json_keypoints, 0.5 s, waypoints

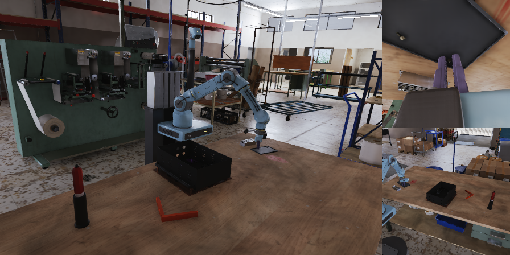R 617 150 21, 0 0 -100, 42 -91 0, 10. Base. Camera 1346 -1223 559, -67 69 -28, 71 71 4
{"arm": {"points": [617.3, 150.3, 140.8, 610.9, 164.0, 20.8, 623.5, 136.5, 20.8]}, "base": [0.0, 0.0, 0.000]}

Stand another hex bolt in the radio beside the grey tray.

{"arm": {"points": [617.3, 150.3, 136.5, 611.5, 162.7, 16.5, 622.9, 137.9, 16.5]}, "base": [0.0, -0.2, 0.000]}
